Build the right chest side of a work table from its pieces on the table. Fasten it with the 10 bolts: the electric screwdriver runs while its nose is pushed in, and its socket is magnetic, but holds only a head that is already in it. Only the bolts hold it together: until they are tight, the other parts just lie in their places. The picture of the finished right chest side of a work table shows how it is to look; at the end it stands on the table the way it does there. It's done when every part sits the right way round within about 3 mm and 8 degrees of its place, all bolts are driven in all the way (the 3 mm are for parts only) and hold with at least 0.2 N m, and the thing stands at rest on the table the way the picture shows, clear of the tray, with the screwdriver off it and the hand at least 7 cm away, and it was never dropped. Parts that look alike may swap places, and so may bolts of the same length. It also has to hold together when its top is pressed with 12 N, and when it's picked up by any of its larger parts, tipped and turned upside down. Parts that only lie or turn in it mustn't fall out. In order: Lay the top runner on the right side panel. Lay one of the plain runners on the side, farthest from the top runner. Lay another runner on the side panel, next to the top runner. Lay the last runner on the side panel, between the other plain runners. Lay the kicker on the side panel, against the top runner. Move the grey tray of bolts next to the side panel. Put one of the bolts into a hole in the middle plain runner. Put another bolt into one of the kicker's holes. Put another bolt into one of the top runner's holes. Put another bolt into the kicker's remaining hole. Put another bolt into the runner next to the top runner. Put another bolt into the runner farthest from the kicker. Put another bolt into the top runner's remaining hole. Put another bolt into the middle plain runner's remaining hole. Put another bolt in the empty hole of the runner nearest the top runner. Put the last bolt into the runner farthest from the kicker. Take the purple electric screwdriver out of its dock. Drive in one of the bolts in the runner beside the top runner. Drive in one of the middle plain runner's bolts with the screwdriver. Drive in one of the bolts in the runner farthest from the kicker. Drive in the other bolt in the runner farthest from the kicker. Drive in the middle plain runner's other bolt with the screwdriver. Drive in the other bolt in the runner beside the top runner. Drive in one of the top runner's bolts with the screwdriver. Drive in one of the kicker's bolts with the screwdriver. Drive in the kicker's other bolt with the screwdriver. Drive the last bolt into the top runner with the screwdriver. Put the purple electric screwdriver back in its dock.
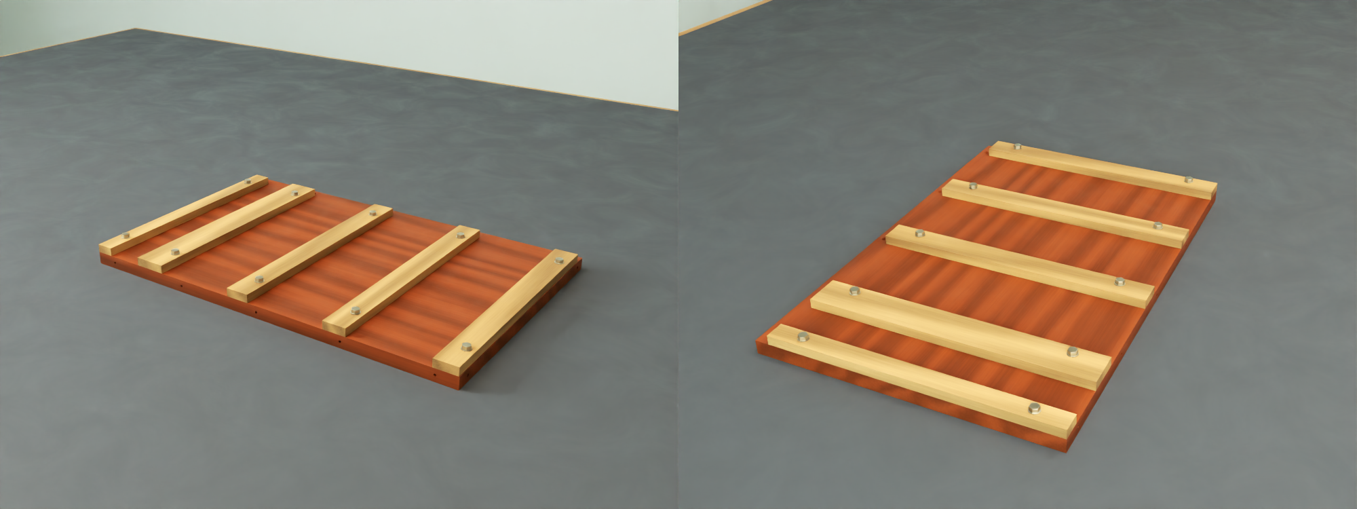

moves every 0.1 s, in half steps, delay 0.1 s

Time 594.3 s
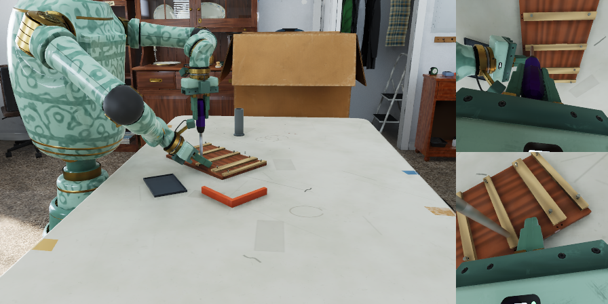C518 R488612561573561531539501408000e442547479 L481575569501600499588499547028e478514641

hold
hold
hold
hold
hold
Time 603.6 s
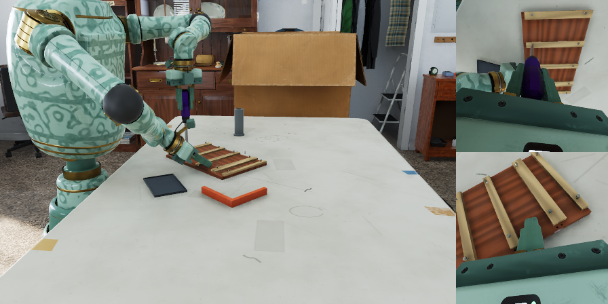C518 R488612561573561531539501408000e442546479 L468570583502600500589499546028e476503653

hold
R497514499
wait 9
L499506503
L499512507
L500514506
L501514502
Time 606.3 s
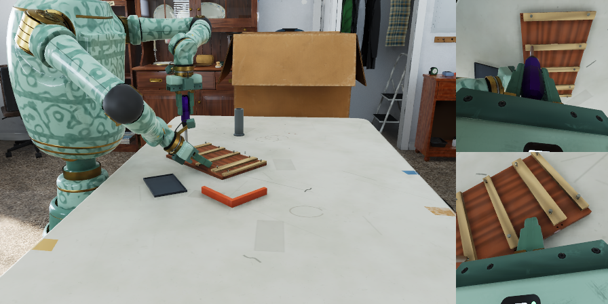C518 R488612561573561531538501408000e442546479 L467574584502600500589499546028e476506654

L502502499
L502504499
hold
L500506500
R497516497
hold
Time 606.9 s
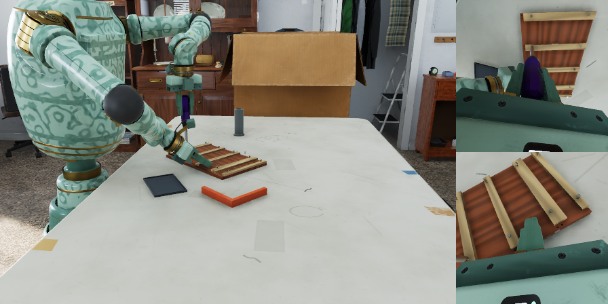C518 R488612561573561531539501408000e442547479 L467574584502600500589499546028e477502653

L502504499
L502506499
L503506501
hold
L501506502
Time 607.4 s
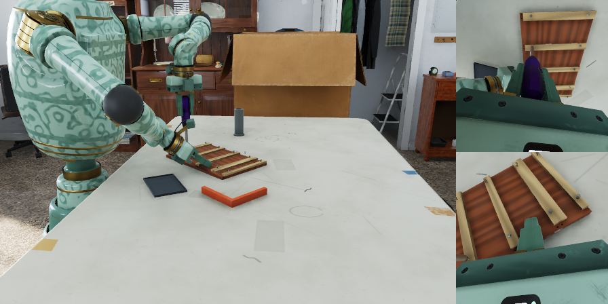C518 R488612561573561531539501408000e442547479 L468575584502600500589499546028e477502653

L500504500
L500506500
L499506498
hold
L502506499
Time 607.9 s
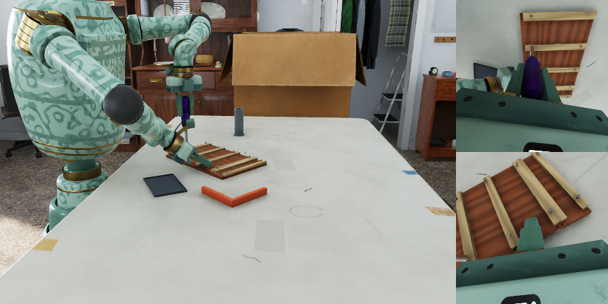C518 R488612561573561531539501408000e442547479 L467575584502600500589498546028e477503652

hold
hold
hold
L500506500
hold
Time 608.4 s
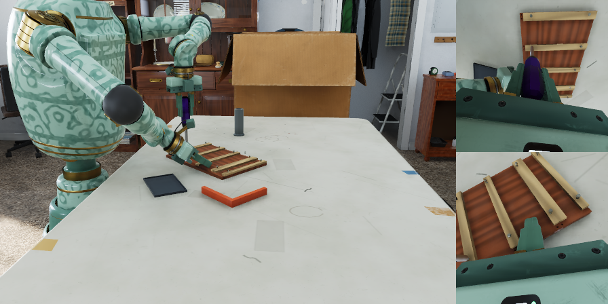C518 R488612561573561531539501408000e442547479 L467575584502600500589498546028e477503652

hold
hold
L500506500
hold
hold
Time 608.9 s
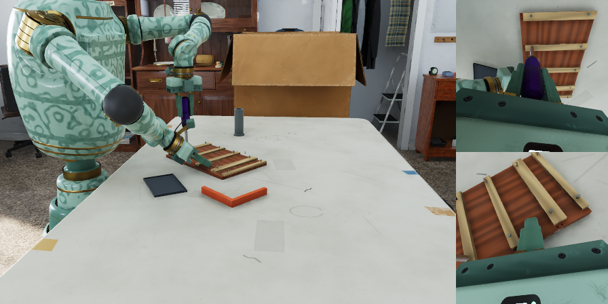C518 R488612561573561531539501408000e442547479 L467576584502600500589498546028e477503652

L502506499
hold
L500506500
hold
hold
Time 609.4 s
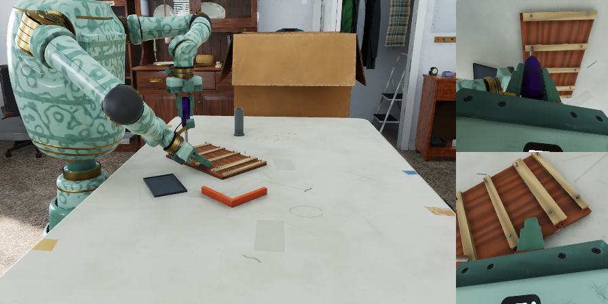C518 R488612561573561531539501408000e442547479 L467576584502600500589498546028e477503652

L502506499
L502508499
hold
L500506500
hold
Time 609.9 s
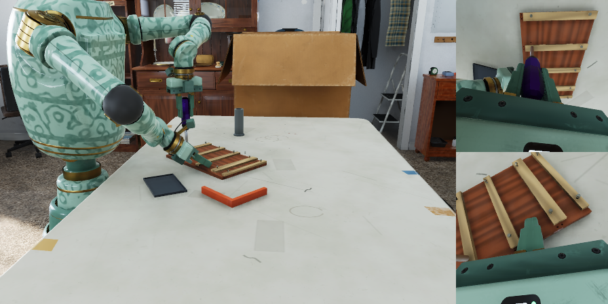C518 R488612561573561531539501408000e442547479 L467576584502600500589498546028e477503652

hold
hold
hold
L500508500
hold
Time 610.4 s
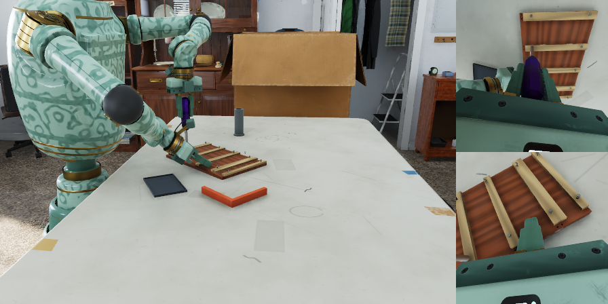C518 R488612561573561531539501408000e442547479 L467576584502600500589498546028e477503652

hold
hold
hold
hold
hold
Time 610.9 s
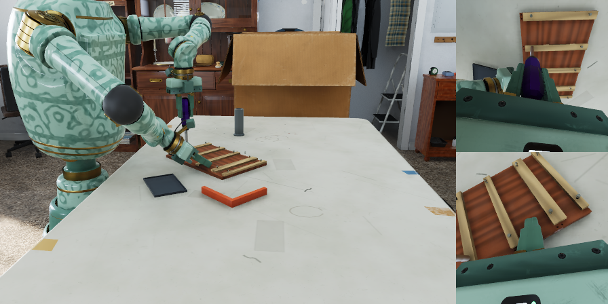C518 R488612561573561531539501408000e442547479 L467576584502600500589498546028e477504652

hold
hold
L502508499
hold
hold
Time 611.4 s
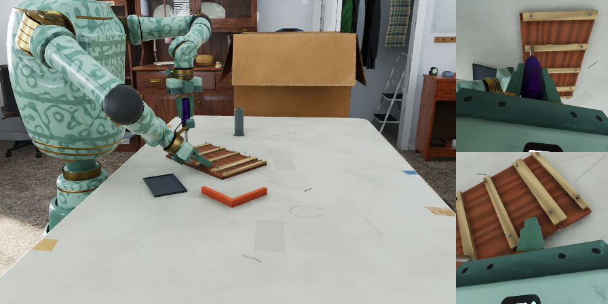C518 R488612561573561531539501408000e442547479 L467577584502600500589498546028e477504652

hold
hold
hold
hold
hold
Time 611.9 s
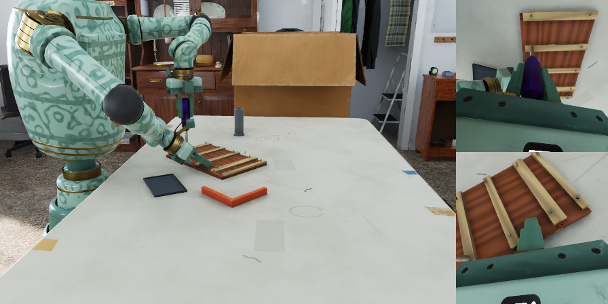C518 R488612561573561531539501408000e442547479 L467577584502600500589498546028e477504652

hold
hold
hold
L500508500
hold
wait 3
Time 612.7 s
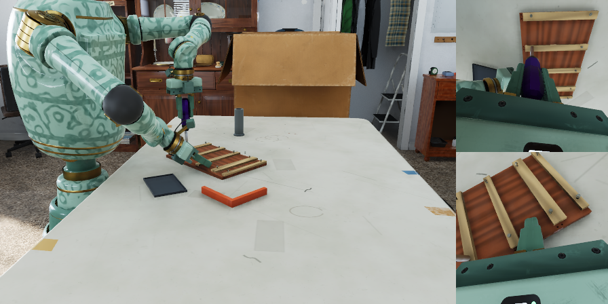C518 R488612561573561531539501408000e442547479 L467577584502600500589498546028e477504652

Le496416469
hold
L502504499
L501488502
R499516498 L498466505
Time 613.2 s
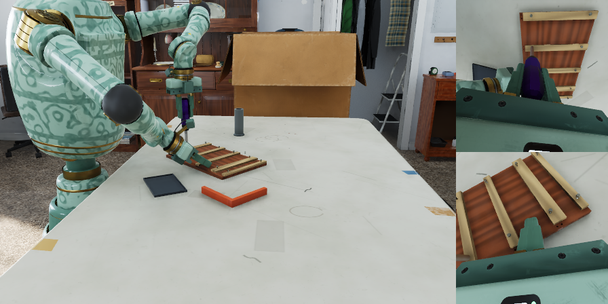C518 R488612561573560531539501408000e442547479 L467576584502600500589498546028e476493648

L480464521
R497514497 L463470537500498500500
L457484548
L457492548
L463496541501500502500
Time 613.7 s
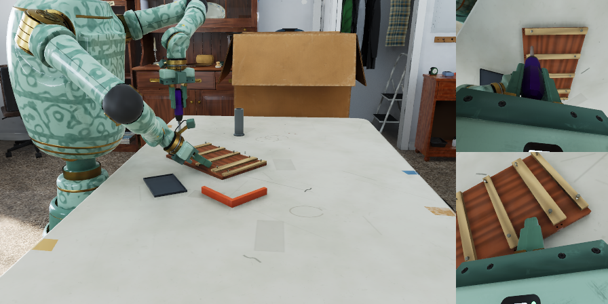C518 R488612561573561531539501408000e442546479 L460570593502600499588499547028e473487656

L470498532
L482498518
L494498507
hold
hold
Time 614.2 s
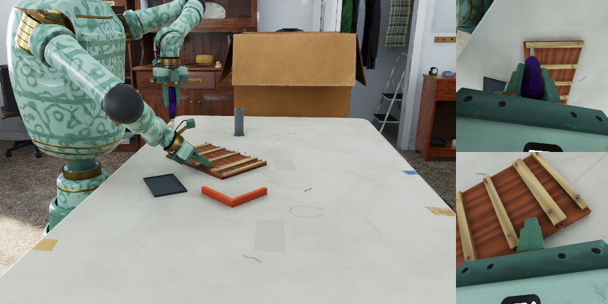C518 R488612561573561531539501408000e442546479 L454569599501600499588499547028e471486662

Le498492496
hold
hold
hold
hold
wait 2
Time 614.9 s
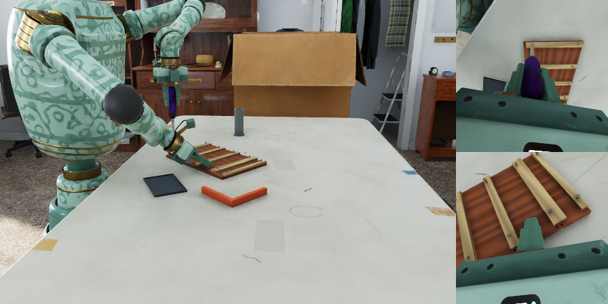C518 R488612561573561531539501408000e442547479 L454569599501600499588499547028e470485661

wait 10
L500504500
L499512503
L499516503
L499514503
L500512500
L500508500
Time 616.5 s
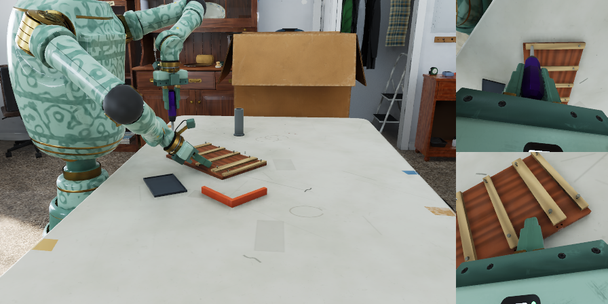C518 R488612561573561531539501408000e442547479 L454572599501600499588499547028e471487661

L500504500
L500502500
L502502499
L502502499
L500502500
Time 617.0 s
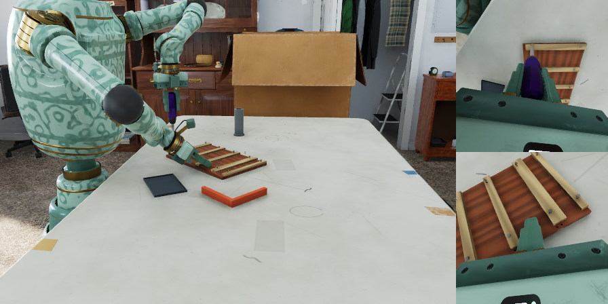C518 R488612561573561531539501408000e442547479 L454574599501600499588499547028e472489661

hold
hold
hold
hold
hold
Le498484494
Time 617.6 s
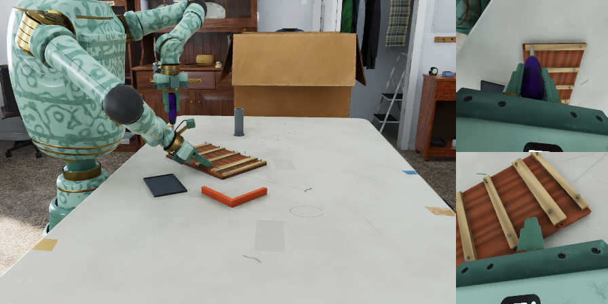C518 R488612561573561531539501408000e442547479 L454575599501600500588499547028e472489660

hold
L500500500
R497516499 L500502500
L500506500
hold
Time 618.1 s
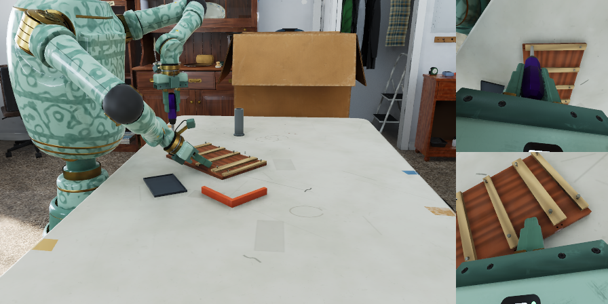C518 R488612561573561531539501408000e442547479 L454575599502600500588499547028e472487659

hold
R497514497
L503506501
hold
hold
hold
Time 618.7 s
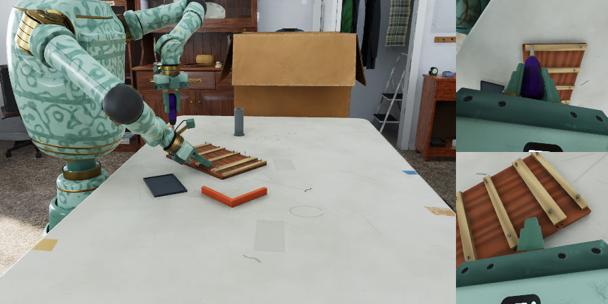C518 R488612561573561531539501408000e442547479 L454575599501600500588499547028e472487660

L500506500
L498506501
hold
hold
L501506497
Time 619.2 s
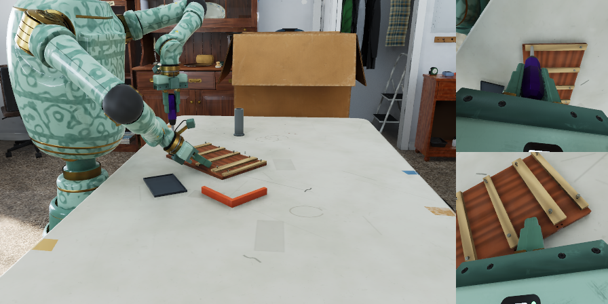C518 R488612561573561531539501408000e442547479 L454575599502600499588499547028e472487660

hold
L502506499
hold
L501506502
hold
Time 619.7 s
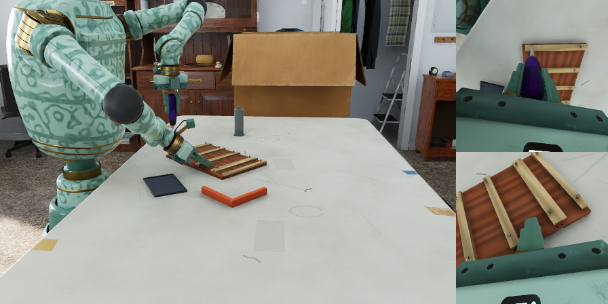C518 R488612561573561531539501408000e442547479 L454576599501600500588499547028e472488659

hold
L500506500
hold
hold
L500506500
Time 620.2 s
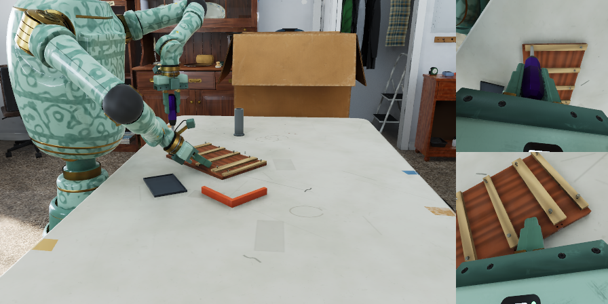C518 R488612561573561531539501408000e442547479 L454576599502600500588499547028e472488659

hold
hold
L500508500
hold
hold
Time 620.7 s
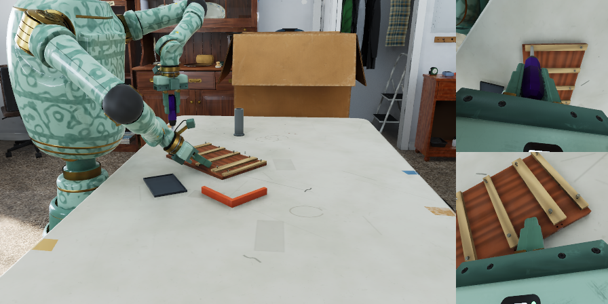C518 R488612561573561531539501408000e442547479 L454576599502600500588499547028e472488659

L500504500
hold
L500506500
hold
hold
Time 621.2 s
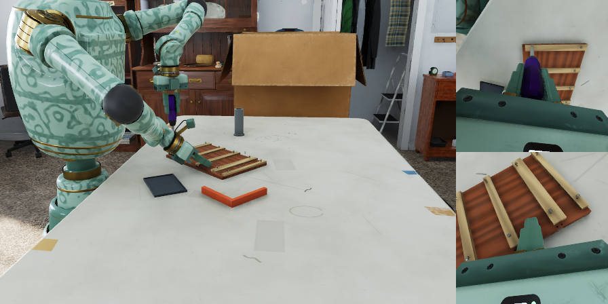C518 R488612561573561531539501408000e442547479 L454576599502600500588499547028e472488659

hold
L500508500
hold
hold
hold
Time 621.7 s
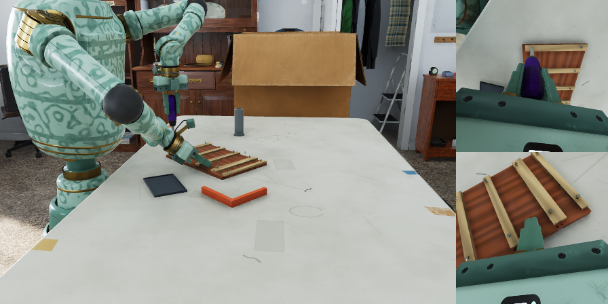C518 R488612561573561531539501408000e442547479 L454576599502600500588498547028e472488659

hold
hold
hold
hold
hold
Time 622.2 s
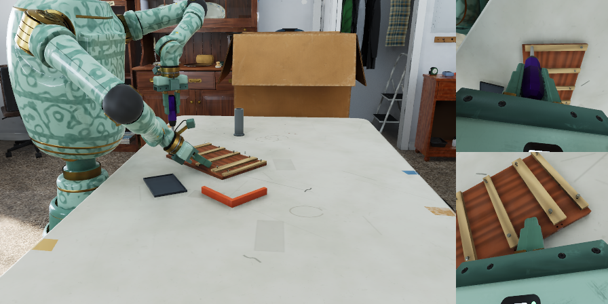C518 R488612561573561531539501408000e442547479 L454576599502600500588498547028e472488659

hold
L501508502
hold
L500506500
hold
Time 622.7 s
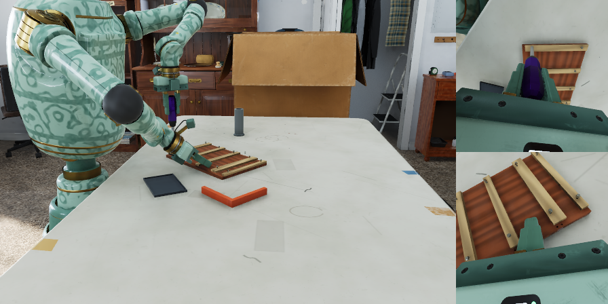C518 R488612561573561531539501408000e442547479 L454577599502600499588499547028e472489659

hold
hold
hold
hold
hold
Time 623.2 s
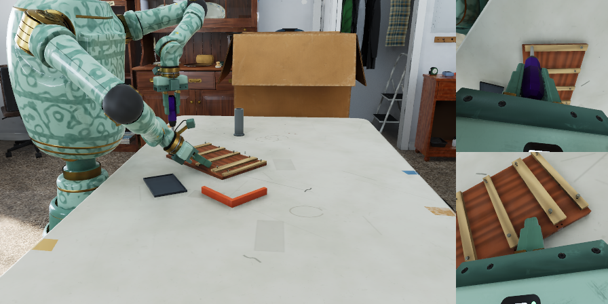C518 R488612561573561531539501408000e442547479 L454577599502600500588499547028e472488659

hold
hold
L502508499
hold
L500506500
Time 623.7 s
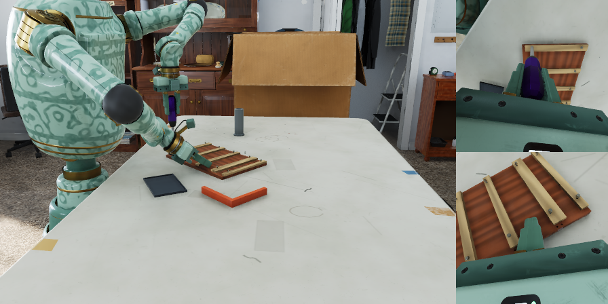C518 R488612561573561531538501408000e442547479 L454577599502600500588499547028e472489659

L501504502498500501500
hold
L500506500
hold
hold
